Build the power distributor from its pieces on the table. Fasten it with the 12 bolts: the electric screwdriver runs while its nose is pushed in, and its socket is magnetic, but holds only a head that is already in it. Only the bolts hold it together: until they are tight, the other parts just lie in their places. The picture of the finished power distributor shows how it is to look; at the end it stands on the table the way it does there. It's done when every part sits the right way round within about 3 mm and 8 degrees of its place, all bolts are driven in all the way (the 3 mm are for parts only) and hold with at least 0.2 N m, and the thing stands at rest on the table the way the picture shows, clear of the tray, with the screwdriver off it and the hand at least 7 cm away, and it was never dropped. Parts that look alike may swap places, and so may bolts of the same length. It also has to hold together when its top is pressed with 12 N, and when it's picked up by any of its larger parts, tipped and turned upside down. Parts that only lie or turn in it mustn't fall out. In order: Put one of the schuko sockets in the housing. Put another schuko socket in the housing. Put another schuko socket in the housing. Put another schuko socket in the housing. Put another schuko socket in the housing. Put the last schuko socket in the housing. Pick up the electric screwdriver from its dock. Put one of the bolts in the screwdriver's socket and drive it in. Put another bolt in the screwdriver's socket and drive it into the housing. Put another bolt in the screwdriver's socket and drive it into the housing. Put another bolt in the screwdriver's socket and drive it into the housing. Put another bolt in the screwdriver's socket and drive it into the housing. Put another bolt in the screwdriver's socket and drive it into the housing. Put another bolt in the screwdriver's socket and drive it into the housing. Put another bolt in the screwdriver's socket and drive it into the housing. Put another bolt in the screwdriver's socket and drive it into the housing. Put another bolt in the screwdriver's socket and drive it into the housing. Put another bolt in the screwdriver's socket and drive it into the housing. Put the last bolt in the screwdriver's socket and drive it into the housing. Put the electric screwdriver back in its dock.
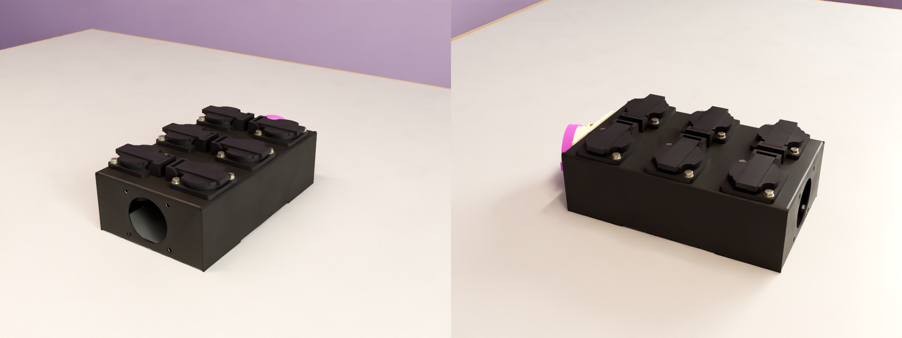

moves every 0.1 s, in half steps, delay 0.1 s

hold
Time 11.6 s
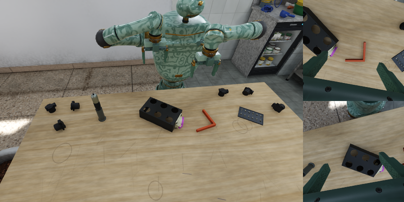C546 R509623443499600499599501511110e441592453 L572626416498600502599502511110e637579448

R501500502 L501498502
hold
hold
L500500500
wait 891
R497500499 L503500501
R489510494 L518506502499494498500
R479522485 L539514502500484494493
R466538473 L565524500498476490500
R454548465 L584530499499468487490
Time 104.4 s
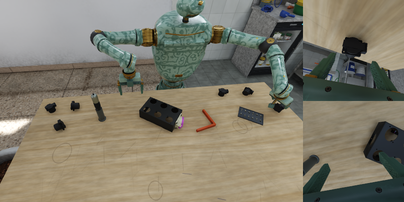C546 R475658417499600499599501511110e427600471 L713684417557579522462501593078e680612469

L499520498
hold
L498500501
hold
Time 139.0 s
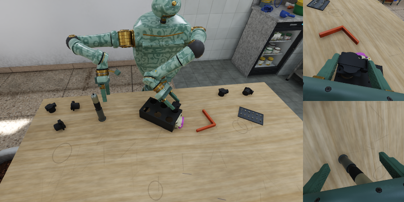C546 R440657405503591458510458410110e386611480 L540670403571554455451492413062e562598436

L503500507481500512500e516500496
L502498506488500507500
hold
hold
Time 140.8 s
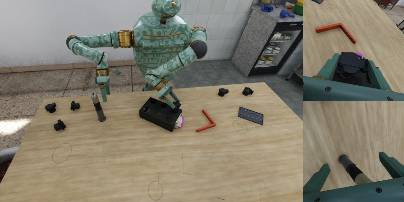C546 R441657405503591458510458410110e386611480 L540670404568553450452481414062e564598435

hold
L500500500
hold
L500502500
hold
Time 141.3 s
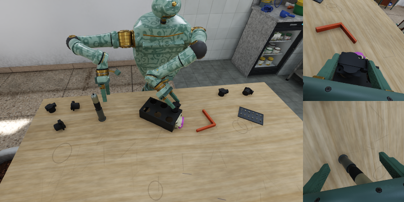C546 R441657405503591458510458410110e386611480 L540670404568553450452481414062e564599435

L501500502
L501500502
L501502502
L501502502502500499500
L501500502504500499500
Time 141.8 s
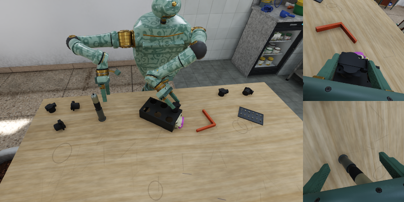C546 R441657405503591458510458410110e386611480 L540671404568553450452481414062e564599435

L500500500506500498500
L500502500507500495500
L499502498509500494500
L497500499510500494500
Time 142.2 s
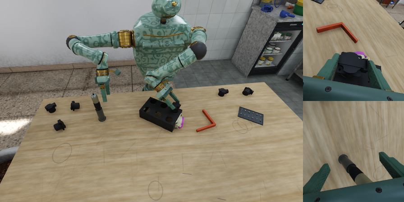C546 R441657405503591458510458410110e386611480 L540671404570554452451487414062e564600435

L497500497512500493500
L497502497512500493500
L497502497510500494500
L499500498509500494500
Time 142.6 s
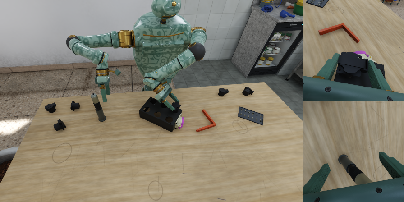C546 R440657405503591458510458410110e386611480 L539672403573554458451497413062e562602435

L500500500
L500500500
hold
hold
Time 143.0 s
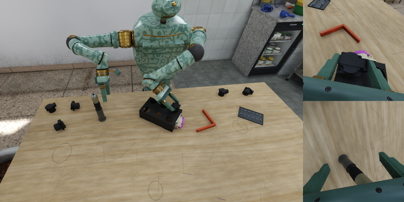C546 R441657405503591458510458410110e386611480 L539672402574554459451500413062e562603435

Le453442527
hold
L500496500
L501494502e507500497
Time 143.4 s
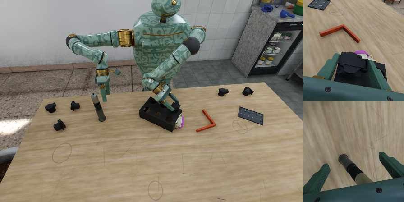C546 R440657406503591459510458410110e386610480 L539672403574554459451500413062e555595439

L502486499
L501484502e511500496
L501488502
hold
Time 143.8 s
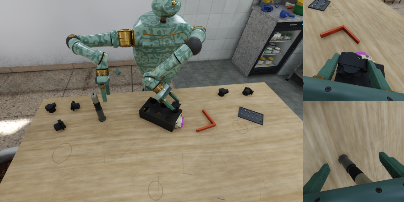C546 R440657405503591458510458410110e386610480 L539670403573554459451500413062e558595438

hold
hold
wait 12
L501498502496500501500
L501498504490500506500e511502496
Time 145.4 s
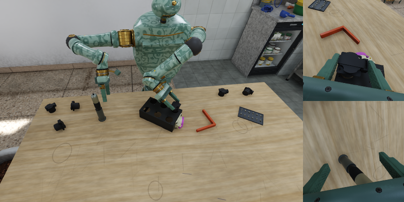C546 R440657405503591458510458410110e386610480 L540669402573554458451499413062e558595438

L502500506486500508500
L502500506486500508500e515502494
L501500504486500508500
L503500503486500508500e515502494
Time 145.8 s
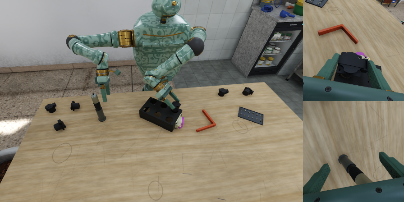C546 R441657405503591459510458410110e386611480 L540670403570554453452487413062e561595437

L502498506490500506500
hold
hold
L500498500
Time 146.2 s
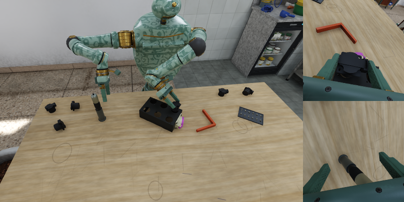C546 R440657405503591458510458410110e386612480 L540670404568553450452482414062e562595436

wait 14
L501500502498500501500
L500500500497500499500
L500500500497500499500
L500502500
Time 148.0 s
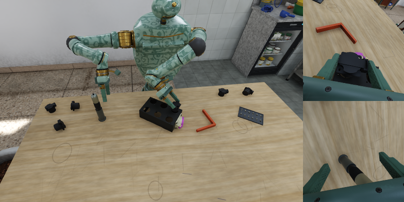C546 R441657405503591458510458410110e386612480 L540670404569553450452481414062e561595436

hold
hold
L500500500
L500502500
L501502502
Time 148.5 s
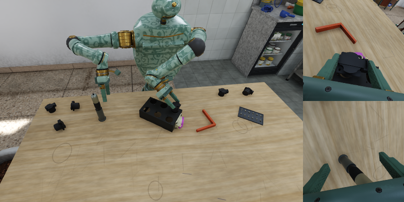C546 R440657405503591458510458410110e386612480 L540670403569553450452481414062e561596436

hold
L501500502
L501502502502502499500
L501502502504500499500
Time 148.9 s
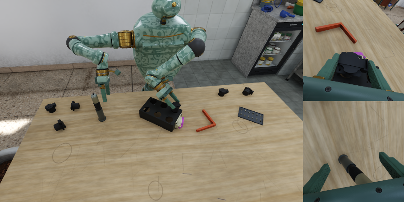C546 R440657405503591458510458410110e386612480 L540671404569553450452481415062e561596436

L500500500505500496500
L500500500507500495500
L499502498509500494500
L499502498510500494500
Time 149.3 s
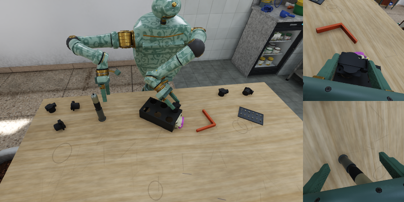C546 R440657405503591458510458410110e386612480 L540671404570553452451486414062e561597436

L497500497510500494500
L497500497510500494500
L499502496510500494500
L499502496510500494500
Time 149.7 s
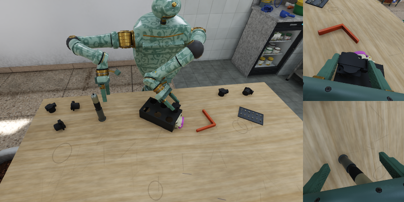C546 R440657405503591458510458410110e386612480 L540672403573553456451496413062e560599436

hold
hold
hold
hold
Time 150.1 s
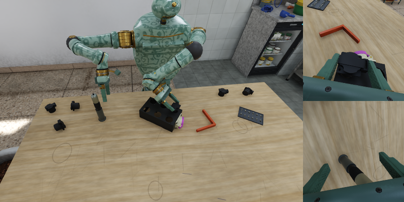C546 R441657405503591458510458410110e386612480 L539672402574553458451500413062e559600436

Le460454524
Re500494500
L500496500
L500492500e507500497
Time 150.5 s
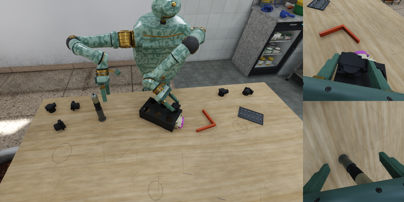C546 R440657405503591458510458410110e386611480 L539672402574553458451500413062e554594439

L501488502
L501486502499500498500e511500496
L500486500
hold
